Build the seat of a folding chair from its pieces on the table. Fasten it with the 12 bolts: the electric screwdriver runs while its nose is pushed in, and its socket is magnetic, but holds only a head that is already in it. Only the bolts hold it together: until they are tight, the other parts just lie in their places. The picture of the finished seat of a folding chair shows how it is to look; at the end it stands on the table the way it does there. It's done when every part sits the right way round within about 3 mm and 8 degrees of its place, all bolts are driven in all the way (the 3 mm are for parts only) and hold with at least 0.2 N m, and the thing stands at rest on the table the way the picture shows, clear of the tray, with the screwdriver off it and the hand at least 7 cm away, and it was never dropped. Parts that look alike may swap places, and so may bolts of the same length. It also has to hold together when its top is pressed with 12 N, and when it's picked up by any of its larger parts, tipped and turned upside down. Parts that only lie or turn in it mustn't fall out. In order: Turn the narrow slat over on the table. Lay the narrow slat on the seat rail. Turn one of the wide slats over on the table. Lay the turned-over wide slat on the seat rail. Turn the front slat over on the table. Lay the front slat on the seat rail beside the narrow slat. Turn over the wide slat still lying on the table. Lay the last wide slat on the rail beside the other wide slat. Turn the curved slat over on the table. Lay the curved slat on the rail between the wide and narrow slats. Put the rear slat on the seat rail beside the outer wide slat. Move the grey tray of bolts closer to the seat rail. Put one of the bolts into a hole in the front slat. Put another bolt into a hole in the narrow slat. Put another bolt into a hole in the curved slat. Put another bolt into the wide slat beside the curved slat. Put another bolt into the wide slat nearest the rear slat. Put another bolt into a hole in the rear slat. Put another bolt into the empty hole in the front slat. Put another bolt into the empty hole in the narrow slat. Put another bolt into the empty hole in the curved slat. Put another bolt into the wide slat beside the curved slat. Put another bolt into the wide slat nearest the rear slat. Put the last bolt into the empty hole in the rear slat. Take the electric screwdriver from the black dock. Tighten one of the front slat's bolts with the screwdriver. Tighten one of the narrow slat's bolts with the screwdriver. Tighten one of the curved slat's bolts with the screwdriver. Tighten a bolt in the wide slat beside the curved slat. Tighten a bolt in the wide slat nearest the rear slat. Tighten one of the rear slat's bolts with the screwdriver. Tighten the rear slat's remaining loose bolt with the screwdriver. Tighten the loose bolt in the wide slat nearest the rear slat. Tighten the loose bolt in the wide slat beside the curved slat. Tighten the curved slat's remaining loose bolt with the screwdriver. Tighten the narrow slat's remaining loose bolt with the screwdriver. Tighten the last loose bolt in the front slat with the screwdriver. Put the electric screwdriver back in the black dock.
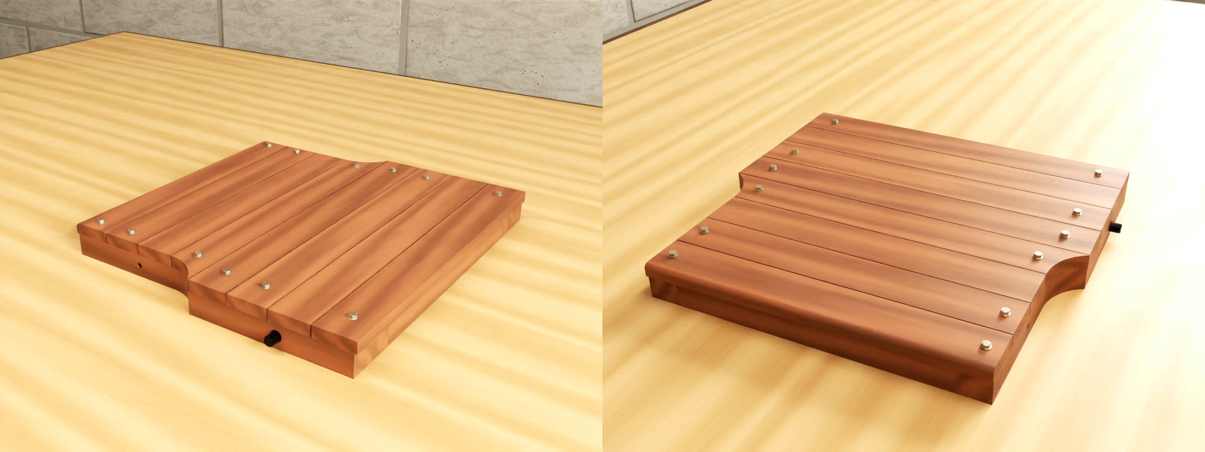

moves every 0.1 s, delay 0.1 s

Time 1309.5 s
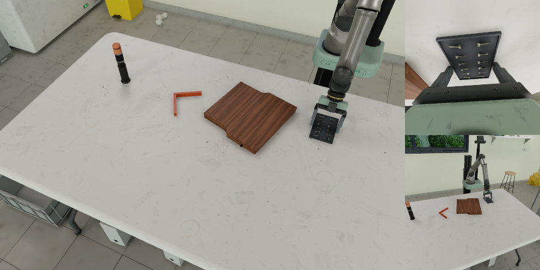C551 R618771476480588457591500458096e654649554

hold
hold
hold
hold
hold
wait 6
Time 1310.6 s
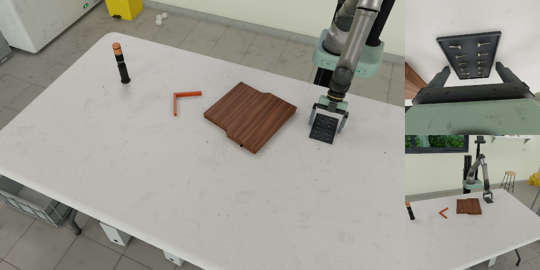C551 R618771476480588457591500458110e654649553

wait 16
R500499500
R501495500
R501491500
R500491500503503499500
R498493500506507497468
R498494499508511495500
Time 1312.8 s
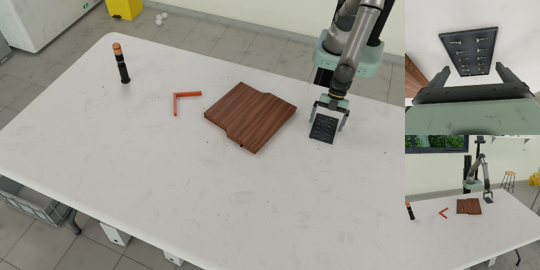C551 R618768476480590460589500455110e657648554

R496495501510513494460
R497496501510513493467
R496497501510514492460e510512485
R496497500510514492467
R498498500510513491500
